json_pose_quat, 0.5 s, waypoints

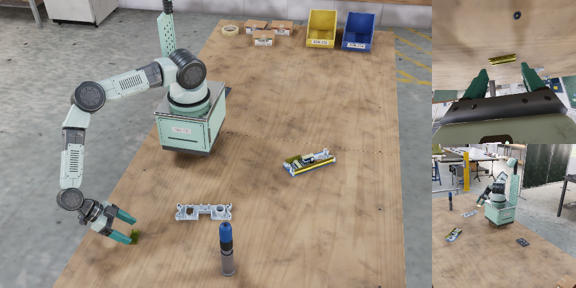R -68 -519 38, 70 16 -69, -23 97 0, 72. Camera 523 -1309 1183, -24 72 -65, 96 27 -5
{"arm": {"position": [-0.068, -0.519, 0.038], "rotation": [0.389, -0.105, 0.914, 0.045], "gripper": 0.072}}

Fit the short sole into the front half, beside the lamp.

{"arm": {"position": [-0.068, -0.518, 0.017]}}
